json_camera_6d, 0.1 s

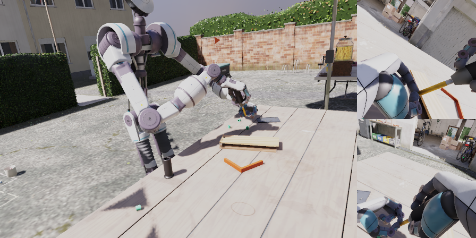R 368 -108 1397, 33 77 55, 87 -2 -50, 25, tips 22 36 153, 33 80 153, 8 82 153. L 418 -10 1457, -43 65 -63, -86 -8 51, 0, tips 24 -51 133, 28 -66 135, 9 -56 79. Base. Camera 1352, -11 -95 -31
{"right": {"position": [0.368, -0.108, 1.397], "rotation": [0.373, -0.639, 0.673, 0.866, -0.021, -0.499], "gripper": 0.025, "thumb": [0.022, 0.036, 0.153], "index": [0.033, 0.080, 0.153], "middle": [0.008, 0.082, 0.153]}, "left": {"position": [0.418, -0.010, 1.457], "rotation": [-0.278, -0.758, -0.590, -0.858, -0.081, 0.508], "gripper": 0.000, "thumb": [0.024, -0.051, 0.133], "index": [0.028, -0.066, 0.135], "middle": [0.009, -0.056, 0.079]}, "base": [0.000, 0.000, 0.000]}

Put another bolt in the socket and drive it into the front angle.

{"right": {"position": [0.368, -0.109, 1.397], "rotation": [0.373, -0.637, 0.674, 0.866, -0.022, -0.500], "gripper": 0.010, "thumb": [0.023, 0.062, 0.144], "index": [0.031, 0.069, 0.150], "middle": [0.008, 0.069, 0.147]}, "left": {"position": [0.418, -0.010, 1.457], "rotation": [-0.280, -0.759, -0.588, -0.857, -0.079, 0.510], "gripper": 0.000, "thumb": [0.024, -0.053, 0.131], "index": [0.028, -0.065, 0.134], "middle": [0.009, -0.055, 0.081]}, "base": [0.000, 0.000, 0.000]}
